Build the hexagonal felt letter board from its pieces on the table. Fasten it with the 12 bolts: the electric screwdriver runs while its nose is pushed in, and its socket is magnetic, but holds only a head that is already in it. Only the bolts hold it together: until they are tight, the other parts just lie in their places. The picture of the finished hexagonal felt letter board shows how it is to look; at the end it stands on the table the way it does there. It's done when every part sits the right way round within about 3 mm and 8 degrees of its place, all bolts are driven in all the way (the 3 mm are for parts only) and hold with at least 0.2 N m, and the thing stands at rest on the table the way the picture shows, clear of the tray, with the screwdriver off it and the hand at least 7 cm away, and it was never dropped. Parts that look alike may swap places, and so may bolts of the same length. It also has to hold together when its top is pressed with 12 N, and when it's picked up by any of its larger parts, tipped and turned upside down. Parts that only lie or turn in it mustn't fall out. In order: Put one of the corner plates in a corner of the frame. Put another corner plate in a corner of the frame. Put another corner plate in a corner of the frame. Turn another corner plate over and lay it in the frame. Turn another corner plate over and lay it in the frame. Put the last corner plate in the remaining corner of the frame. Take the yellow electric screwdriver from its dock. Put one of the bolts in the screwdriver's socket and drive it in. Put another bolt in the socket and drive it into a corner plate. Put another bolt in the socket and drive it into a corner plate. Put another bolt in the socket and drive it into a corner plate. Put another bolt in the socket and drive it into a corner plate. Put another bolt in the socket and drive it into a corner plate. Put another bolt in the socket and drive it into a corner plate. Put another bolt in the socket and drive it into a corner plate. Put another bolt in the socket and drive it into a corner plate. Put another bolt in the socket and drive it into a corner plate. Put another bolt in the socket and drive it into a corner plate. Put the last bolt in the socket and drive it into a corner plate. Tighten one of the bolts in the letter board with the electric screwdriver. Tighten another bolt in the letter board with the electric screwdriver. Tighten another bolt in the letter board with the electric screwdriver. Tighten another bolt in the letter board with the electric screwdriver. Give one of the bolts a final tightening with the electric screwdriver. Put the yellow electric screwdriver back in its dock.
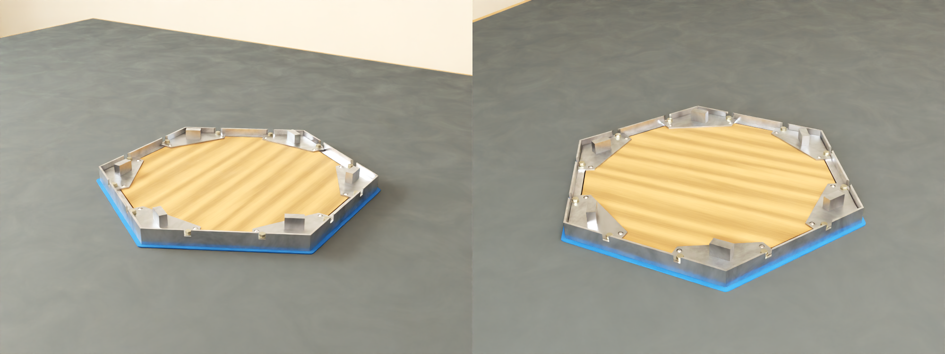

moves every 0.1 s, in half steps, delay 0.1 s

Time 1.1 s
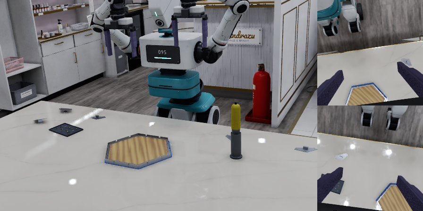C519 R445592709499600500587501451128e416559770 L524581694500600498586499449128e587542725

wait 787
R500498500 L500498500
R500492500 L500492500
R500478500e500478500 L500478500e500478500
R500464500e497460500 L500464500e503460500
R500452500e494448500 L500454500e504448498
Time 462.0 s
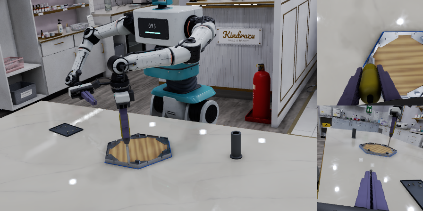C519 R404656728556523421419500442001e394583823 L453640585502600500484500599034e520574626

hold
hold
L500510500
L500518500
L500514500
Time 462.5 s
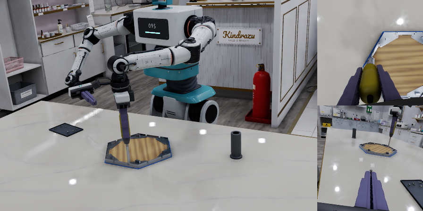C519 R404656728557524421419500442001e394583823 L453640585502600500484500599034e520574626

L500506500
hold
L500506500
L500502500
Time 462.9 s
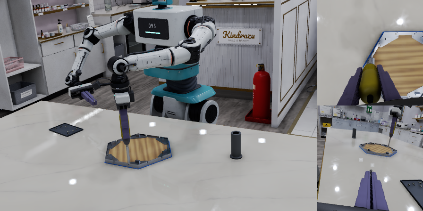C519 R404656728557524421419500442001e394583823 L453641585502600500484500599034e520574626

L500496500
hold
hold
hold
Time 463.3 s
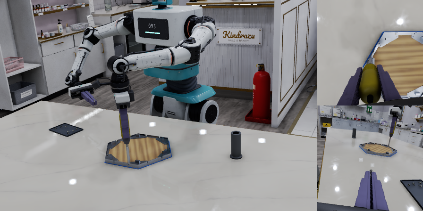C519 R404656728557524421419500442001e394583823 L453640585502600500484500599034e520574626

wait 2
L500504500
L500514500
L500518500
L500504500
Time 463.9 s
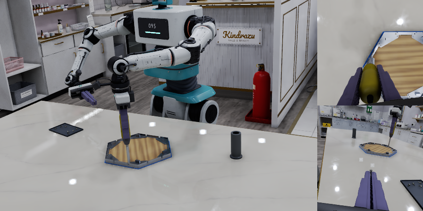C519 R404656728557524421419500442001e394583823 L453641585502600500484500599034e520574626

L501492501
L501494501
hold
hold
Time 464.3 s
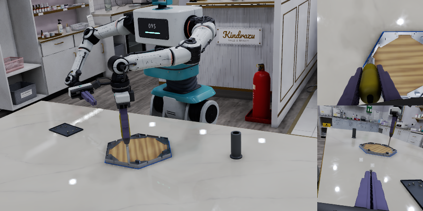C519 R404656728557524421419500442001e394583823 L453640585502600500484500599034e520574626

hold
hold
L500506500
L500518500e500502500
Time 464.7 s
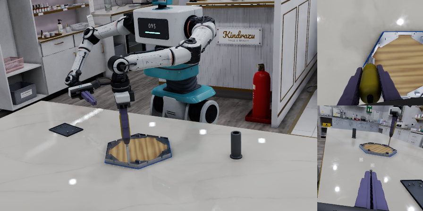C519 R404656728557524421419500442001e394583823 L453640585501600500484500599034e520574626

Re496496496
L501498501
L503492500
hold
